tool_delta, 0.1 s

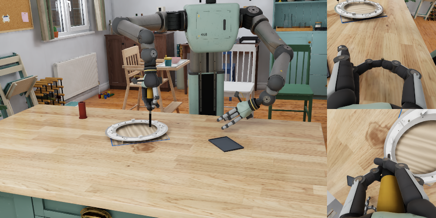R -68 457 1601, 2 96 -28, -56 25 79, 21, tips 0 -2 143, 23 -7 141, 0 37 147, -23 -10 140. L 280 572 1729, -84 49 25, 28 0 96, 0, tips 0 9 128, 23 -84 143, 0 -5 130, -23 -78 145. Base. Camera 622, -1 28 96, 100 4 0

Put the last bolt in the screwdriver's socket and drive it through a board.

R501501499500500500485t500517490i500500500m500471492r500500500 L500500501500500500501t500496498i500495497m500506497r500500500 B500500500
